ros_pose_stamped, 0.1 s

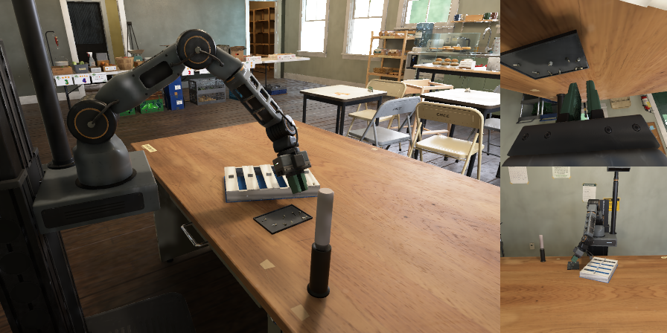R 576 -169 82, 5 -55 -83, 100 8 0, 13. Base. Camera 103 -921 514, 36 85 -38, 92 -39 -2
pose: {position: {x: 0.5756, y: -0.1688, z: 0.0817}, orientation: {x: 0.648, y: 0.704, z: -0.195, w: 0.215}}
gripper: {position: 0.0130}
base: {forward: 0.0000, left: 0.0000, turn_left: 0.000}

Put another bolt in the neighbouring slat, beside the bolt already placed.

pose: {position: {x: 0.5600, y: -0.1761, z: 0.0687}, orientation: {x: 0.603, y: 0.698, z: -0.253, w: 0.292}}
base: {forward: 0.0002, left: 0.0000, turn_left: 0.000}
